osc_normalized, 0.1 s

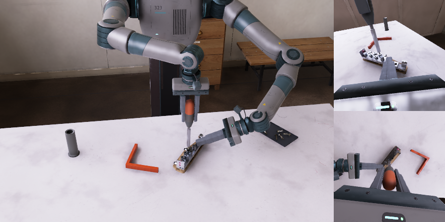R 668 61 194, -1 0 -100, 3 -100 0, 35. L 632 109 42, 2 -92 -39, -100 -2 0, 0. Base. Camera 1829 -33 1032, -82 1 -57, 1 100 -1

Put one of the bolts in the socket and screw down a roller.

[-0.008, 0.004, 0.003, 0.000, 0.000, 0.000, 0.61, 0.000, 0.000, 0.000, 0.000, 0.000, 0.000, 1.00, 0.000, 0.000, 0.000]
